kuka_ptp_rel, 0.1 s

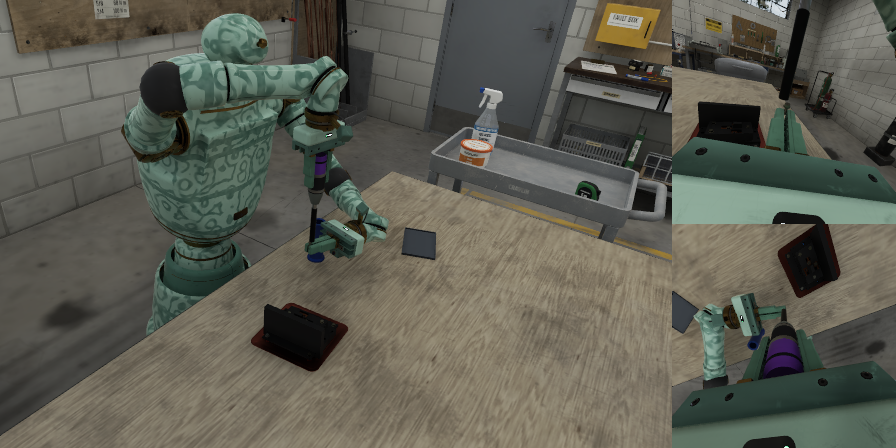R joints 145 29 -112 94 160 -109 103, 501 -141 318, -1 0 -100, -18 -98 0, 35. L joints 55 5 -48 71 145 -74 116, 497 -133 136, -26 -96 8, -96 26 0, 3. Torso joints 217. Base. Camera 1030 -970 784, -43 75 -50, 84 53 9

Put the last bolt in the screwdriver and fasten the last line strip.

R: PTP_REL {A1 -0.01, A2 0.06, A3 0.03, A4 0.54, A5 -0.21, A6 0.37, A7 0.23}
R: GRIP(24.8)
L: GRIP(0.4)
